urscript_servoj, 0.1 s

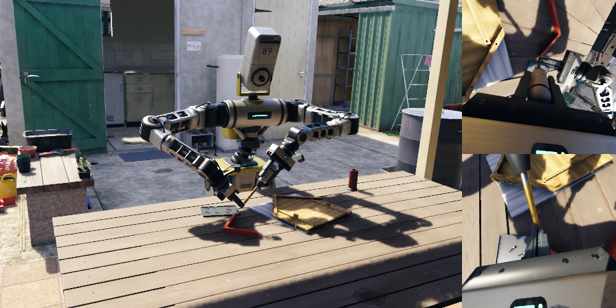R joints 81 71 -107 108 -56 48 -77, 380 -209 58, 0 67 -74, 100 0 0, 2. L joints 87 21 -94 105 -88 46 81, 384 -107 158, 0 -66 -76, 0 -76 66, 32. Torso joints 357. Base. Camera 1786 -891 666, -88 40 -25, 41 91 3
servoj([1.4195, 1.2443, -1.8628, 1.8770, -0.9772, 0.8323, -1.3354]) # right
rq_move(251) # right
servoj([1.5233, 0.3748, -1.6324, 1.8336, -1.5317, 0.7975, 1.4142]) # left
rq_move(180) # left
set_torso([0.357])
set_base([0.000, 0.000, 0.0000])

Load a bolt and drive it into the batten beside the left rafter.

servoj([1.4196, 1.2439, -1.8636, 1.8802, -0.9796, 0.8297, -1.3320]) # right
rq_move(219) # right
servoj([1.5224, 0.3736, -1.6332, 1.8338, -1.5344, 0.7948, 1.4155]) # left
rq_move(204) # left
set_base([0.000, 0.000, -0.0001])
